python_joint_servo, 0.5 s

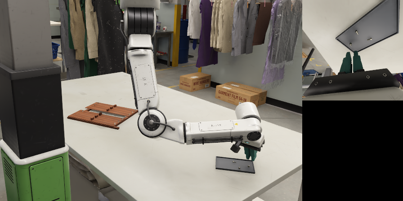R joints 124 28 -79 92 -130 81 124, 631 -338 47, 44 10 -89, -22 98 0, 10. Torso joints 501. Base. Camera -409 -952 644, 61 72 -32, 77 -64 3
arm.servo_j([2.156, 0.489, -1.378, 1.601, -2.275, 1.417, 2.172])
arm.gripper.move(0.010)
torso.move(0.501)
base.move(0.000, 0.000, 0.000)

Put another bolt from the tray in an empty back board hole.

arm.servo_j([2.423, 0.324, -1.409, 1.455, -2.017, 1.295, 1.747])
